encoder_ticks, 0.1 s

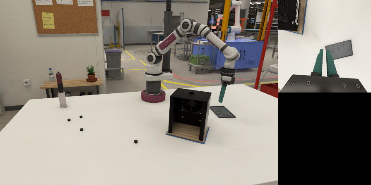R joints -38 43 82 -21 69 -40, 365 273 111, -4 -7 -100, -87 49 0, 10. Camera 1206 -345 497, -92 19 -34, 20 98 -1
1617,2535,2983,1808,2836,1588,10

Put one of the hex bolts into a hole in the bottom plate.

1571,2616,2922,1818,2813,1630,10
